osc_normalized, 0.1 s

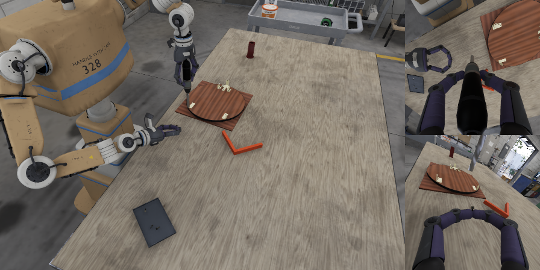R 395 -7 95, 46 85 -26, 87 -36 35, 0, tips 0 -7 129, 0 6 130. L 404 79 267, 4 0 -100, 36 93 2, 24, tips 0 20 146, 0 -20 146. Base. Camera 762 -677 824, -25 65 -71, 93 37 1

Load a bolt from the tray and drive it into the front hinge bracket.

[-0.015, 0.086, 0.011, 0.138, 0.068, -0.026, 0.99, 0.000, 0.000, 0.000, 0.000, 0.000, 0.000, 0.000, 0.000, 0.000, 0.000, 0.000, 0.000, 0.86, 0.000, 0.000, 0.000, 0.000, 0.000, 0.000, 0.000, 0.000, 0.000]
